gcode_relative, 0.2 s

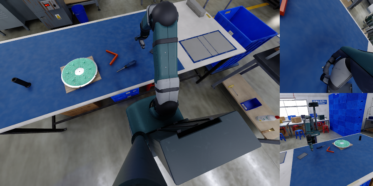R 646 -99 64, -31 -10 -95, 95 3 -31, 0, tips 18 41 106, 19 53 107, 6 45 63. Base. Camera -7 155 721, 34 -12 -93, -33 -95 0

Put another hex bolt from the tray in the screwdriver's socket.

G91 G1 X-2.9 Y33.2 Z0.0 A-1.7 B6.0 C16.2 S0.0
